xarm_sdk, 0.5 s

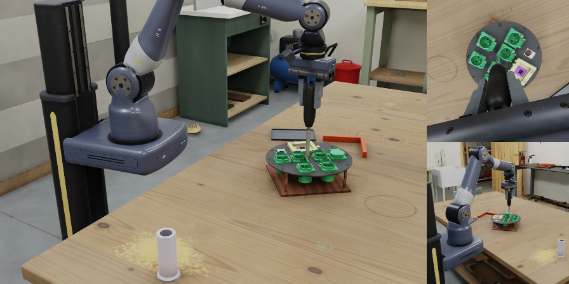R 577 44 236, 0 0 -100, -97 26 0, 31. Base. Camera 859 -1240 652, -37 85 -38, 92 39 -2
arm.set_servo_cartesian([577.3, 44.1, 236.1, 180.0, 0.2, -104.9])
arm.set_gripper_position(241)
base.move(0.0, 0.0, 0.0)

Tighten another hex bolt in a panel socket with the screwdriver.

arm.set_servo_cartesian([577.0, 45.1, 232.8, 180.0, 0.2, -104.9])
arm.set_gripper_position(0)
base.move(0.0, -0.2, 0.0)
